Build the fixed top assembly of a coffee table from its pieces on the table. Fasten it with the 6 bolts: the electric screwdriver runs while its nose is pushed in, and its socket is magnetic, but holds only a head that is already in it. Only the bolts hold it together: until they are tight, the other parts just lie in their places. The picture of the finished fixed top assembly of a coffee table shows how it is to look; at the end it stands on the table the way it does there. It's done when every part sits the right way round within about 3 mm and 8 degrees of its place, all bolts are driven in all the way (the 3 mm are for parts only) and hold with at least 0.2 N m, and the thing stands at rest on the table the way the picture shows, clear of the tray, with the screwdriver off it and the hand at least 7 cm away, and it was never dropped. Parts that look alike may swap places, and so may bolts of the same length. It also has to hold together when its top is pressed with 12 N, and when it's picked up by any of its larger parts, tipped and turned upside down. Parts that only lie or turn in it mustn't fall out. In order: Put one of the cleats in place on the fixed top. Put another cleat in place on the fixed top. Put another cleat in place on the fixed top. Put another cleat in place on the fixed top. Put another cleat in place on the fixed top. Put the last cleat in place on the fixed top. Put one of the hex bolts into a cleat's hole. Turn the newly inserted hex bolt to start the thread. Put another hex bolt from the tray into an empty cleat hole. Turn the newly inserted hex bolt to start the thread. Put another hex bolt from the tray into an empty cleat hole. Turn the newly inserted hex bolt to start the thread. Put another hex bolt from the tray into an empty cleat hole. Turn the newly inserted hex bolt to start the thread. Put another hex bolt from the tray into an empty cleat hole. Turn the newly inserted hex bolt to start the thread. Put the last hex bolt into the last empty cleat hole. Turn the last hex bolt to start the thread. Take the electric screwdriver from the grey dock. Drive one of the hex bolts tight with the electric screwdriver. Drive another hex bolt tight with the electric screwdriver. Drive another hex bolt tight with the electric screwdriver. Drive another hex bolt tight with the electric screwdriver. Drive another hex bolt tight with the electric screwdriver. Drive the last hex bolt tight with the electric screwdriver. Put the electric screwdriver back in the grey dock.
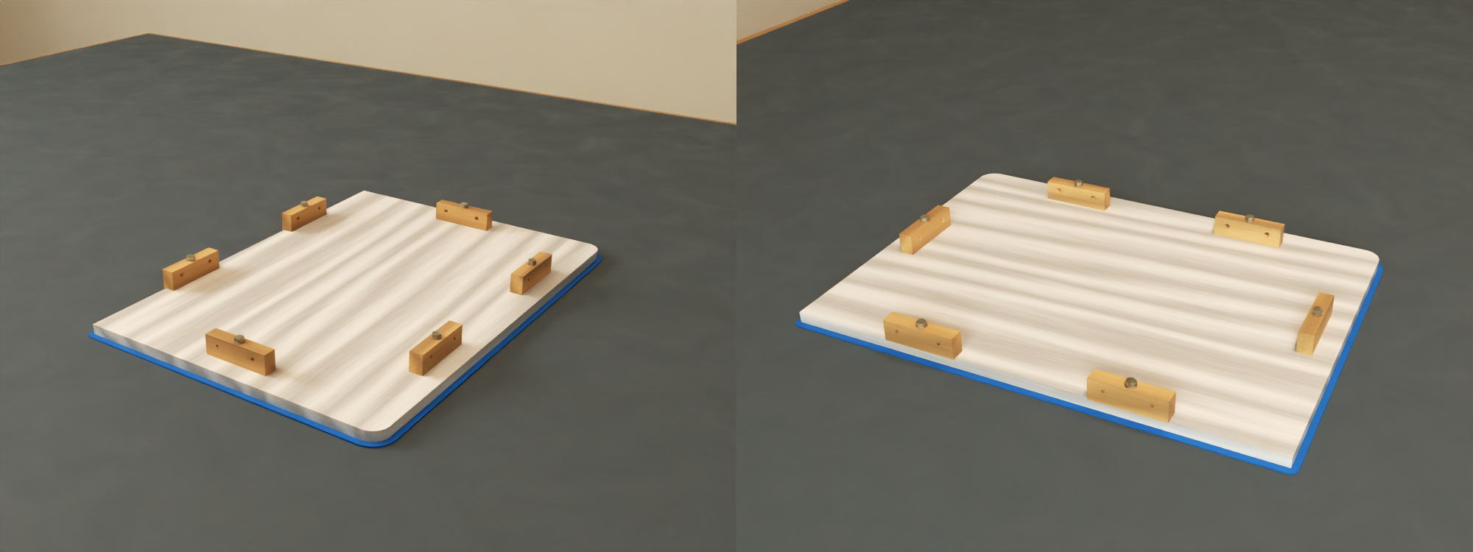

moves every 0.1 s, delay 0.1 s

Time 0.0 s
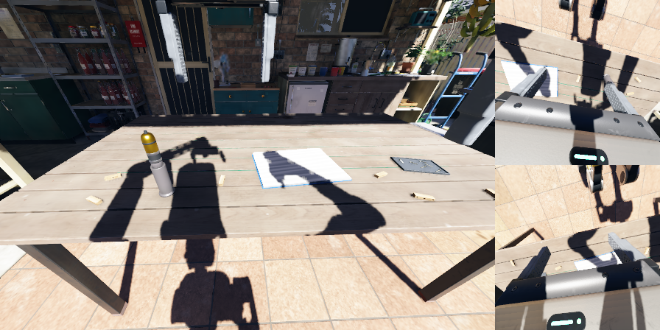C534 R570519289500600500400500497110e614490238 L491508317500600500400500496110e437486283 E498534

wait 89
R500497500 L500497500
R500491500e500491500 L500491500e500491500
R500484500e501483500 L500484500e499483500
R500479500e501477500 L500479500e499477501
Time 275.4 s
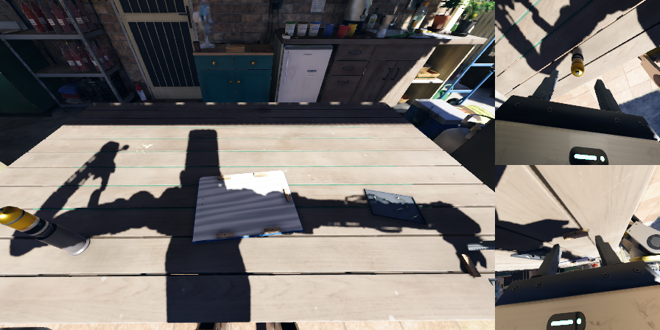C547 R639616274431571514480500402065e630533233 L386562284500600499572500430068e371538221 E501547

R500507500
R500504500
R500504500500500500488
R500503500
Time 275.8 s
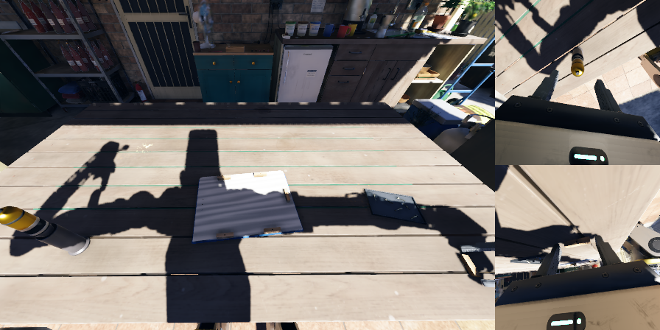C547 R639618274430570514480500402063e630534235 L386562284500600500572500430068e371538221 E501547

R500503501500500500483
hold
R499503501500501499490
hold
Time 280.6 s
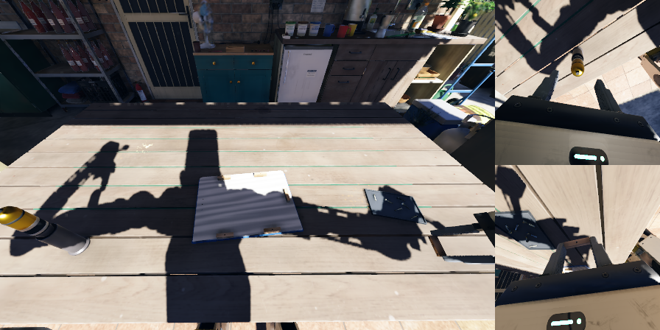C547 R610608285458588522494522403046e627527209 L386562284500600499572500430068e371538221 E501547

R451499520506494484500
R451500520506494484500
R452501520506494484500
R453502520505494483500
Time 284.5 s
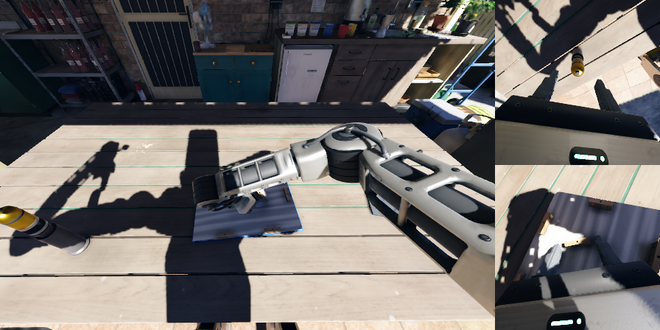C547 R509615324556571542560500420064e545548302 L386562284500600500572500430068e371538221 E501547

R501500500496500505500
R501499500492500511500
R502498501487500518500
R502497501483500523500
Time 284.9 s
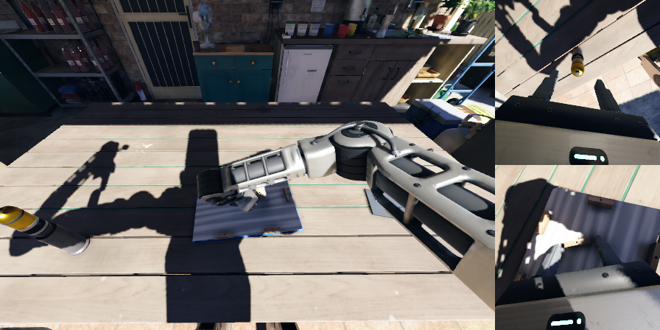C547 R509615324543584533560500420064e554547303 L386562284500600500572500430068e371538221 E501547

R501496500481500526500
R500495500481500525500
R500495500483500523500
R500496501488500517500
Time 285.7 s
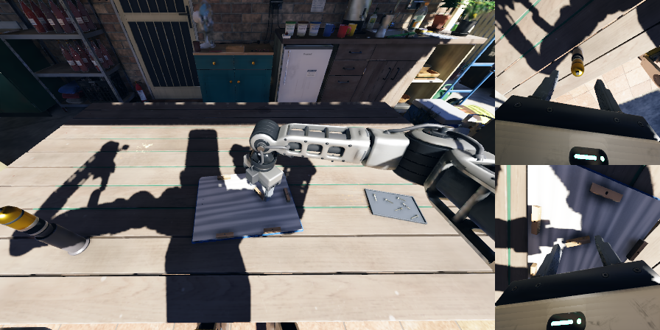C547 R509612324499600500560501420064e577549299 L386562284500600500572500430068e371538221 E501547

hold
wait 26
R500501500
R500506499
R501510499
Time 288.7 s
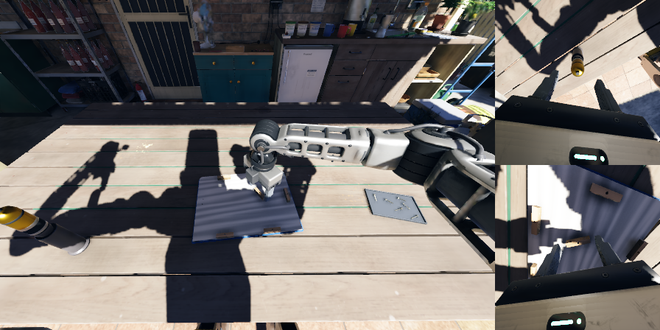C547 R509613324500600500560501420064e577549299 L386562284500600500572500430068e371538221 E501547

R500510499
R500508500
R500506500
R500504500500500500488
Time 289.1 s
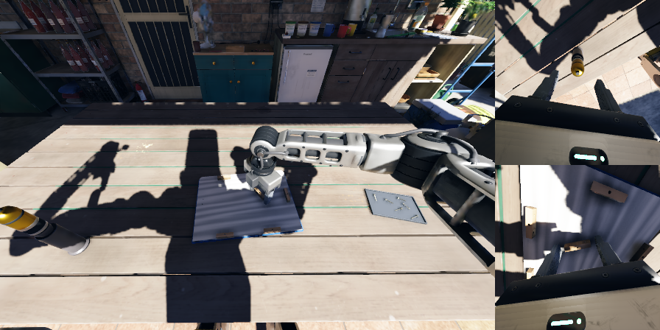C547 R510617324500600500560500420062e577551299 L386562284500600499572500430068e371538221 E501547

R500503500
hold
R500503500500500500494
hold
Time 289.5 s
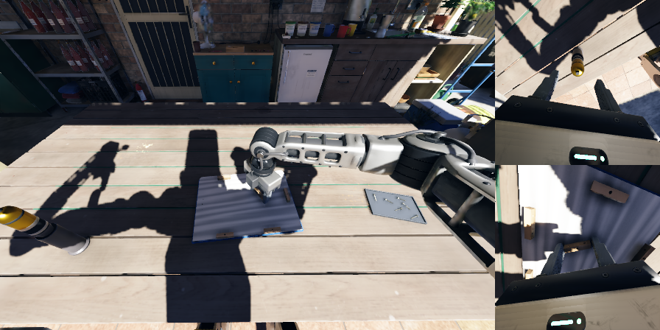C547 R510617324500600500560500420047e576551299 L386562284500600500572500430068e371538222 E501547

R500503500500500500497
hold
R500503500500500500490
hold
hold
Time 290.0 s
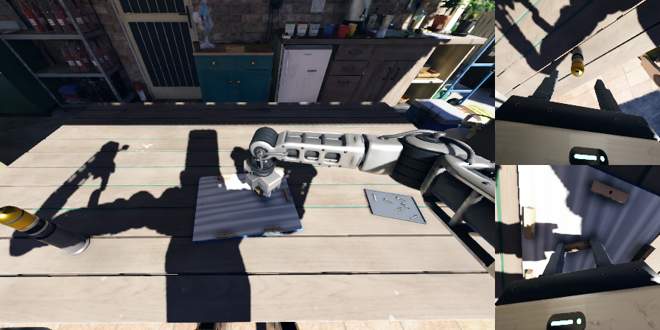C547 R509617324500600500560500420047e576551299 L386562284500600500572500430068e371538222 E501547

hold
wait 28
R500501500
R497495499500501500500
R492488498500503500500
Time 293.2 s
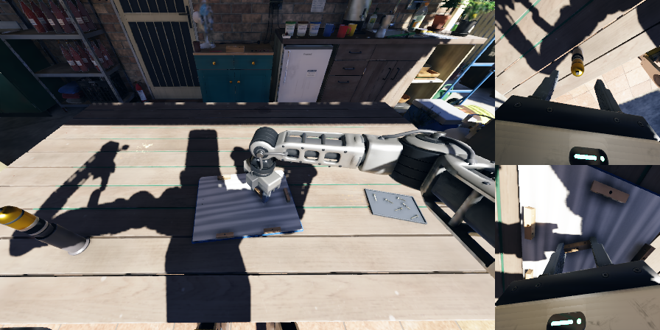C547 R509616324500600500559500419047e576551299 L386562284500600499572500430068e371538221 E501547

R479488496500507500500
R465494493500511500500
R455499492500515500500
R449499492501517500500e453501505
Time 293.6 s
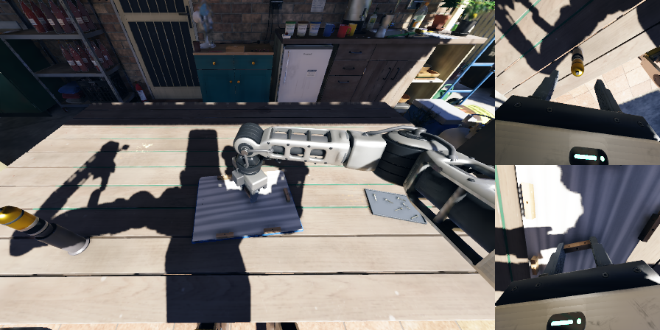C547 R495613321500600500546500411047e564551301 L386562284500600499572500430068e371538221 E501547

R447498492501517500500
R447497491500517500500
R449499490500517500500
R455501490501515500500
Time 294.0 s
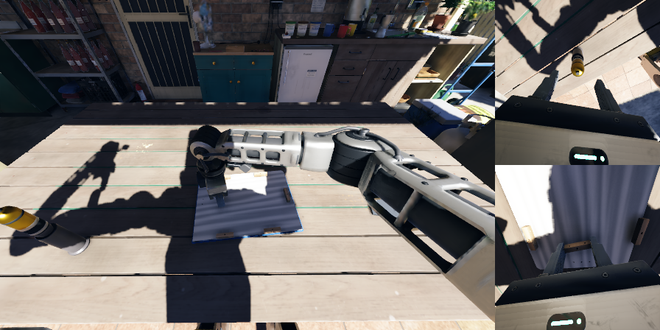C547 R470613317501600500518500402047e542551301 L386562284500600499572500430068e371538221 E501547

R469504493501510500500
R484505496500505501500
R494505499500502501500
R498504500
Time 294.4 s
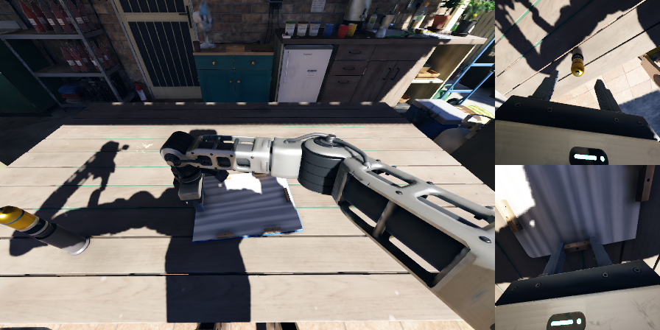C547 R463614315501600500511500401047e533552298 L386562284500600499572500430068e371538221 E501547

hold
hold
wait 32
R501501500
R502501501
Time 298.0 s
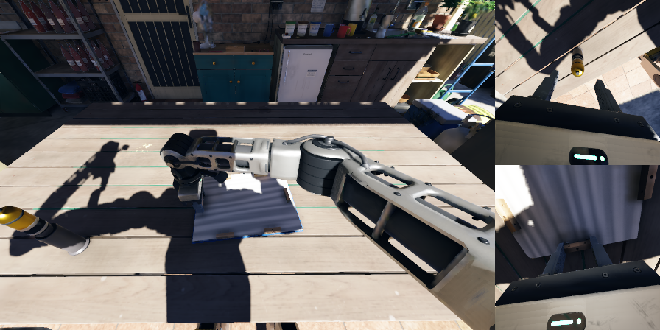C547 R464615315501600500511500401047e533553298 L386562284500600500572500430068e371538221 E501547

R501502501
R500503500
R500503499
R500503500
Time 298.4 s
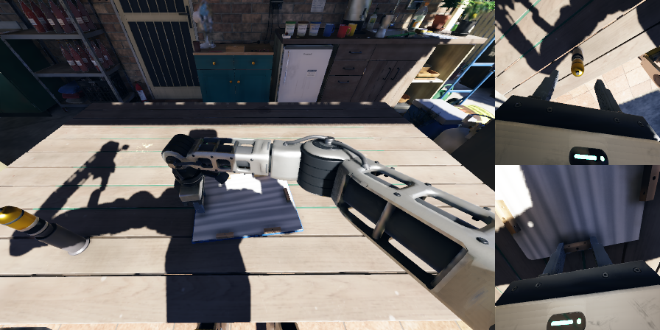C547 R464616315501600500511500401047e533553298 L386562284500600500572500430068e371538221 E501547

hold
R500502500
R500502500
R500502500
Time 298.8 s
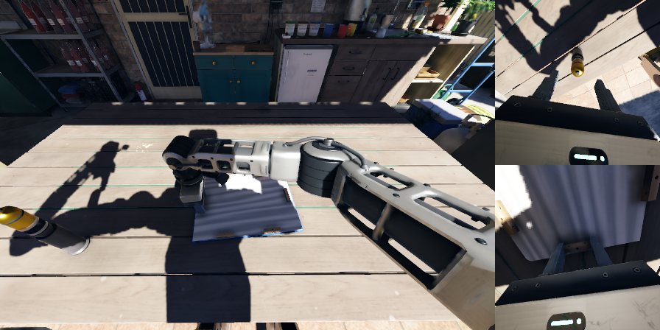C547 R464617315501600500511500401047e533554298 L386562284500600500572500430068e371538221 E501547

R500502500
R500502500
hold
hold
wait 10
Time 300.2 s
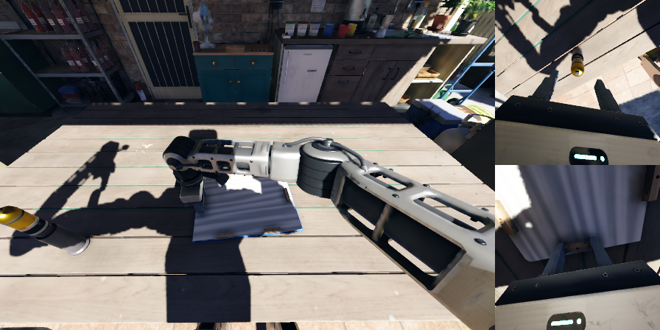C547 R464617315501600500511500401047e533554297 L386562284500600500572500430068e371538221 E501547

hold
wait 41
R500502500500500500514
R500502500500500500512
hold
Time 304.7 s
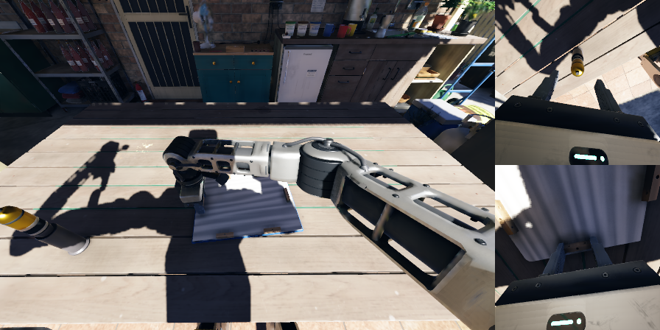C547 R464617315500600500511500401060e533554297 L386562284500600500572500430068e371538221 E501547

hold
hold
R500498500
R501492500
R507484501499499497500
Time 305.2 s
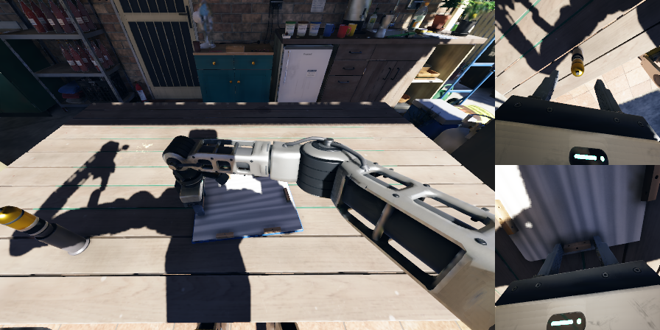C547 R464615315501600500511500401059e533553298 L386562284500600499572500430068e371538221 E501547

R515479502498498494500
R528482503496496490500
R541488504494494485500
R548491504494494484500
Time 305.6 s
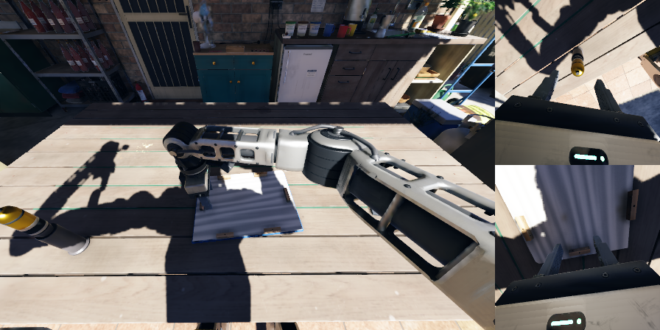C547 R478608317519598494518491402059e536548300 L386562284500600499572500430068e371538221 E501547

R551492503494494485500
R552495500497496488500
R552498497500499491480e536487507
R553500496502500493500
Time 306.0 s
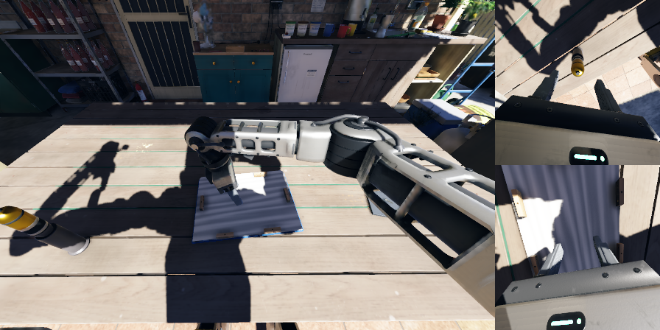C547 R498606317533594492520485403039e549545303 L386562284500600500572500430068e371538221 E501547

R554501496503501495500
R553501495503501496500
R553501495503501495500
R552500496503501495500
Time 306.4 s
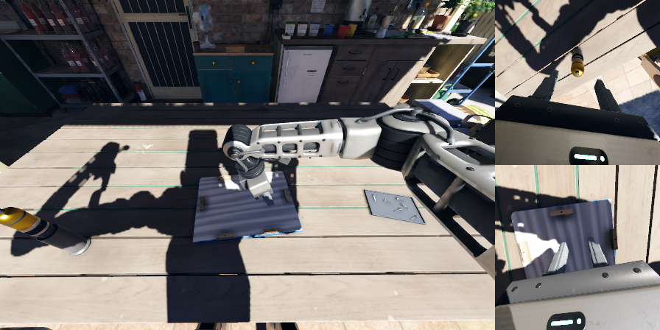C547 R521607315540592497518489402039e569543303 L386563284500600499572500430068e371538221 E501547

R552499497503501495500
R552499496503500495500
R553500495503500495500
R553499496503501495500
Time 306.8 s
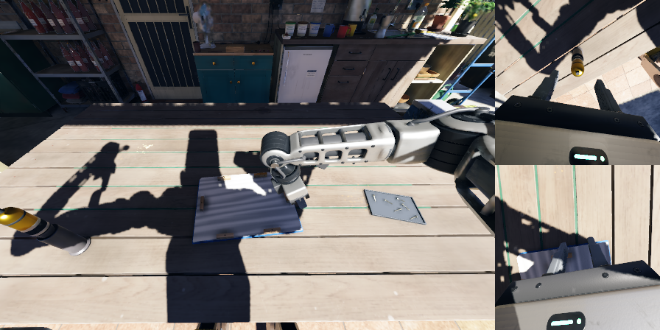C547 R548607313547588502517493402039e587540297 L386563284500600500572500430068e371538221 E501547

R553499497503501495500
R552500497503500494500e534490479
R552502497504499492500
R552503498504499490500
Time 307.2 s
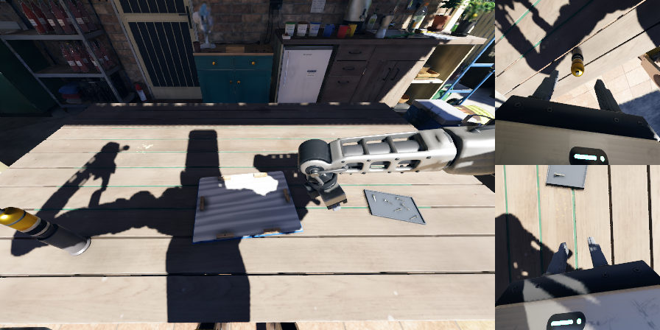C547 R568607312554584506516497401039e603536288 L386563284500600500572500430068e371539221 E501547

R552503498504499488500
R548501498504498488500
R542501499504498490500
R530501500503499493500
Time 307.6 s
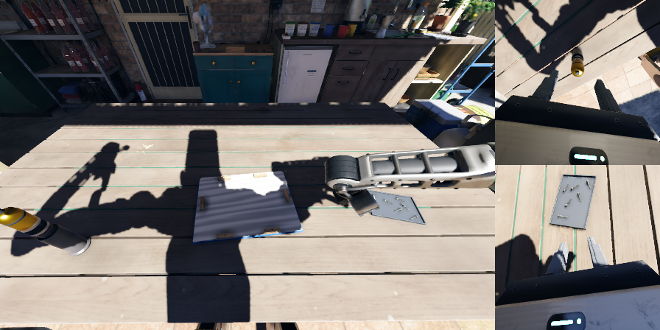C547 R591608311567573513518500402039e612536279 L386563284500600500572500430068e371538221 E501547

R517501500501500496500
R508500500500500498500e501497499
hold
hold
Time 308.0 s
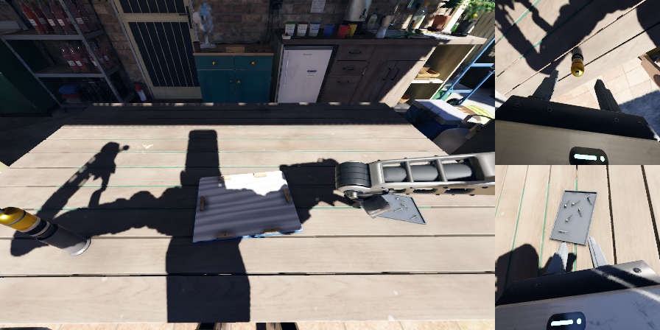C547 R594608311569571513519500402039e613535278 L386563284500600499572500430068e371538221 E501547

hold
hold
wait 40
R502500501500502501500
R505500502501506502500
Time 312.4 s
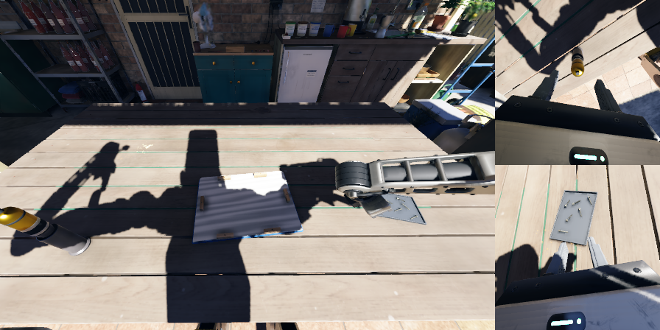C547 R594608312569571512518500402039e613535277 L386563284500600500572500430068e371538221 E501547

R510501504501512503500
R514503506500518504500
R517504507500521504500
R518504507500523503500
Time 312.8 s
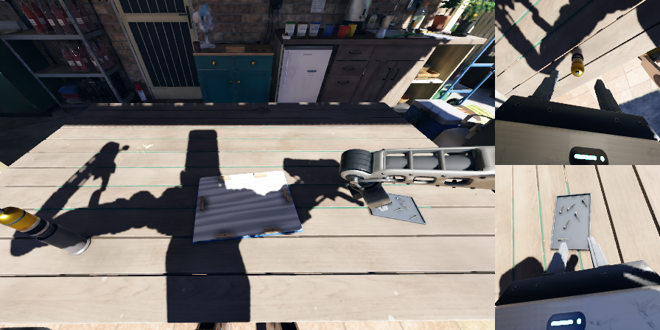C547 R600609314566575496493501400039e614535277 L386563284500600500572500430068e371538221 E501547

R519503507499524502500
R519502508499524500500
R518503508499523498500
R518503507498522497500
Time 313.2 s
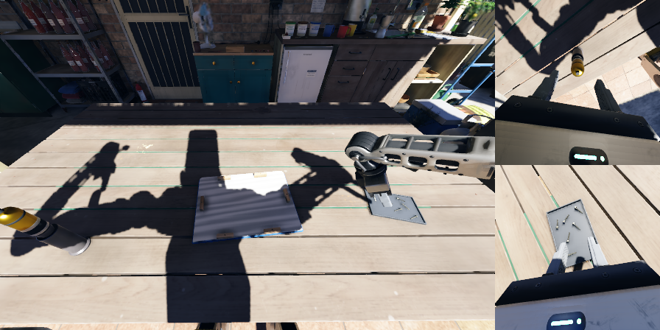C547 R609611318559574469454499411039e611537279 L386563284500600500572500430068e371538221 E501547

R516502506498520496500
R512502505499515496500
R507501503499509497500
R504500501499504499500
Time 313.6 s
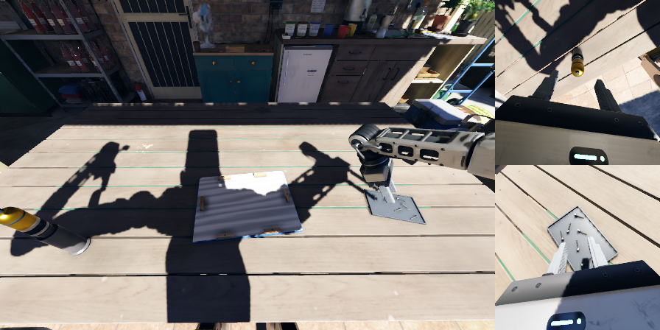C547 R614611319555571455437500422039e607540284 L386563284500600500572500430068e371538221 E501547

R501500501500501500500
hold
hold
hold
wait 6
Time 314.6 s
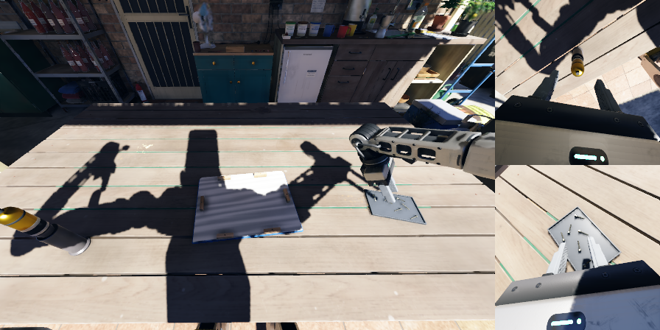C547 R614611320555571455437500422039e607540284 L386563284500600500572500430068e371538221 E501547

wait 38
R500503500500500500475
R500507501500501500500
R500510501500502500500
R500512500500502500500
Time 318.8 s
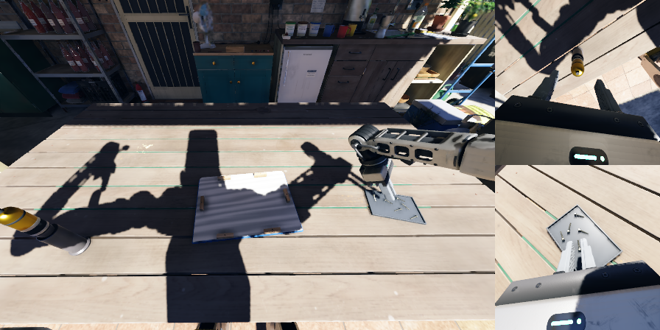C547 R614614320554571455436500423014e606542285 L386563284500600499572500430068e371538221 E501547

R500511500
R500507501
R500504500
hold
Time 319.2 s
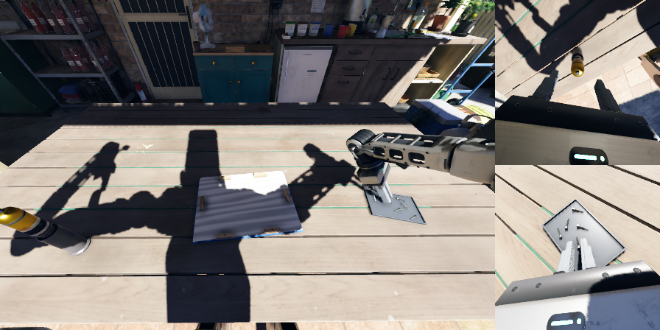C547 R614617320554571454435500424014e604544285 L386563284500600500572500430068e371538221 E501547

R500501500
hold
R500501500500500500487
hold
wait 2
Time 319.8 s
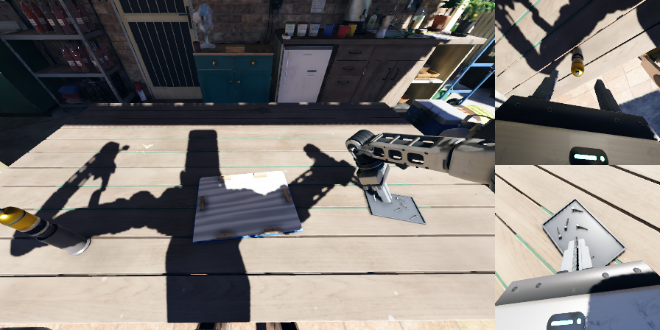C547 R614617320554571454435500424006e604544285 L386563284500600500572500430068e371538221 E501547

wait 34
R499495500500500501500
R496487500500500502500e505489498
R485484500501498508500
R473488501501496515500
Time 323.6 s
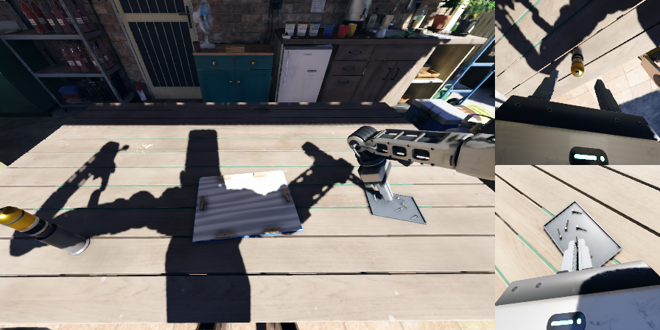C547 R609612320548576456437495422006e606539284 L386562284500600499572500430068e371538221 E501547

R462494503501494522500
R454497504502492527500
R449498503503491529500
R448497501504491529500
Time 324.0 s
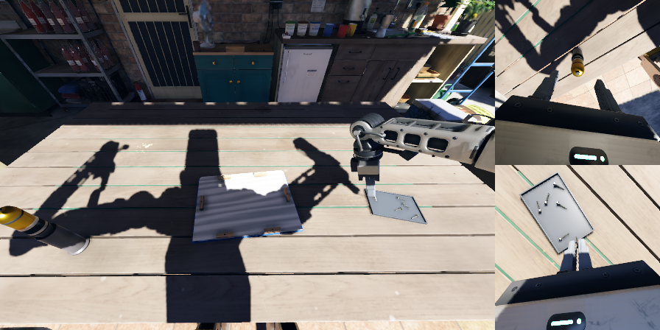C547 R591610321524589462451478416006e610538281 L386562284500600500572500430068e371538222 E501547

R448497501506490528500
R449497502507489528500
R449497502508489528500
R449498502510490528500e506505492
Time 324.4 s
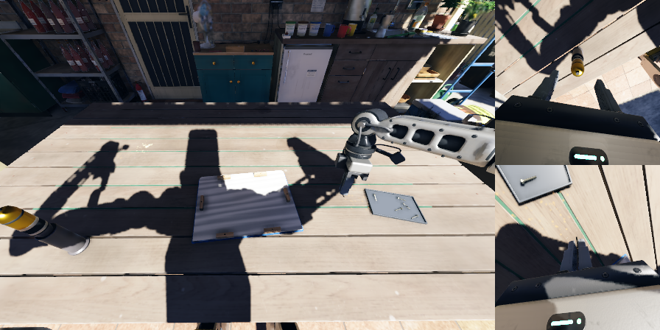C547 R566608322486596474480472406006e612540278 L386562284500600499572500430068e371538221 E501547

R449497502511490528500 Le500498498
R449496503512490527500
R449497502513490526500
R450498502513491525500
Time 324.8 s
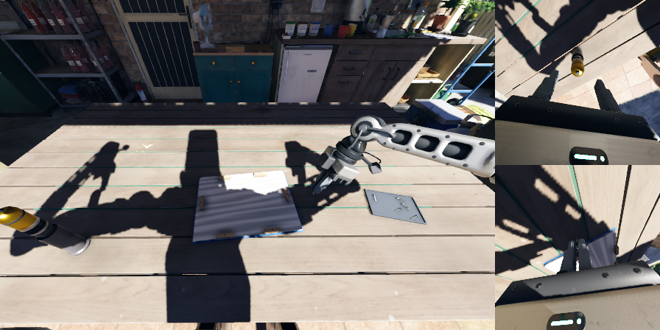C547 R544607323452587486504486401006e614543275 L386562284500600499572500430068e371538221 E501547

R459498502512493521500
R470500502509496515500
R483503501505498508500
R493504500502499503500
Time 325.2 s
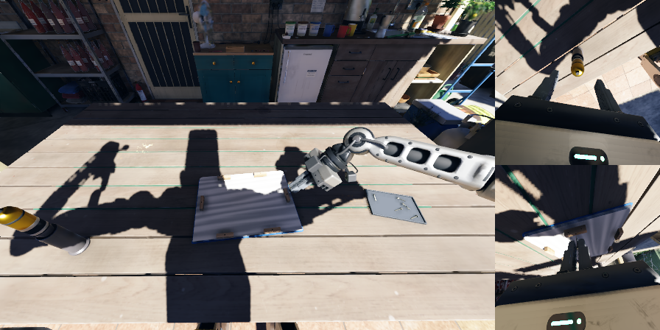C547 R533607323437577492511498401006e613549274 L386562284500600499572500430068e371538221 E501547

R499503501
hold
hold
hold
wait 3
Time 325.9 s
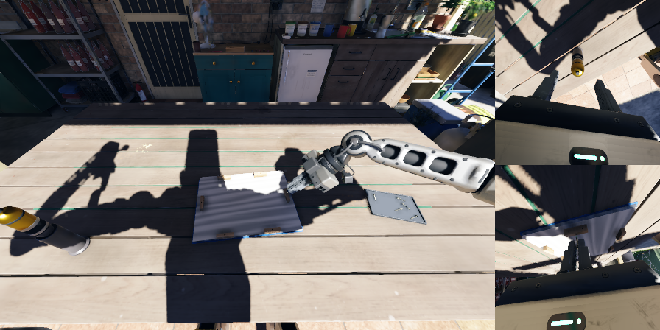C547 R533608323437577492511499401006e613549274 L386562284500600499572500430068e371538221 E501547

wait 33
R500501499
R501503499
R501503499
hold
R500502500
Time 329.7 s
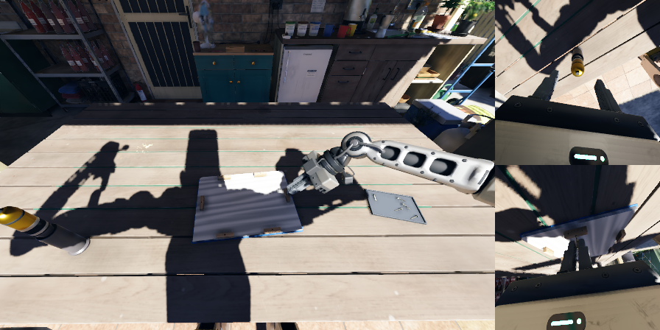C547 R533609323437577492511499401006e613549274 L386562284500600500572500430068e371538221 E501547

hold
R500502500
hold
R500501500
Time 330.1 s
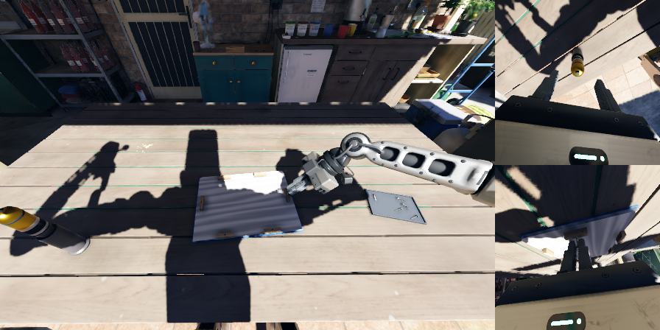C547 R533610323437577492511499401006e613550274 L386562284500600500572500430068e371538221 E501547

R500502500
R500504500
R500505500
R500505500
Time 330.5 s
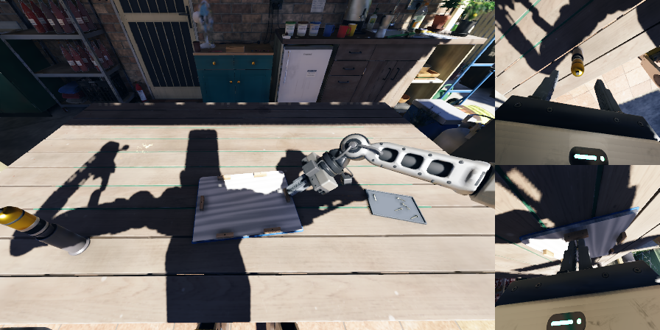C547 R533611323437577492511499401006e612550274 L386562284500600499572500430068e371538221 E501547

R500505500
hold
R500501500
R500501500
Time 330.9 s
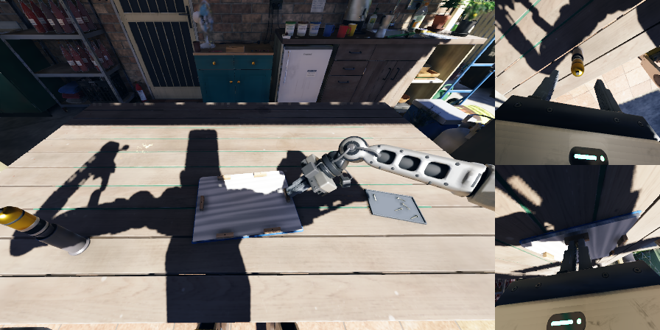C547 R533612323437577492511499401006e612551274 L386562284500600500572500430068e371538221 E501547

hold
hold
hold
hold
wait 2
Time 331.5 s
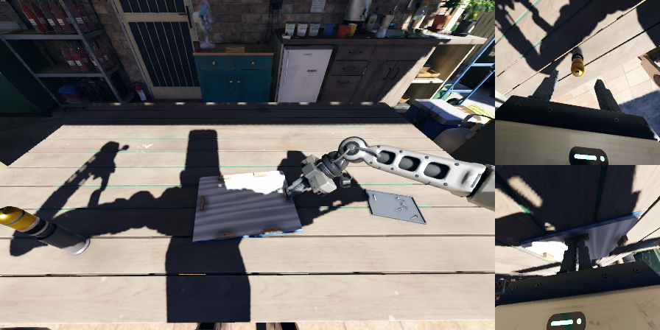C547 R533613323437577492511499401006e612551274 L386562284500600499572500430068e371538221 E501547

hold
R500501500
hold
hold
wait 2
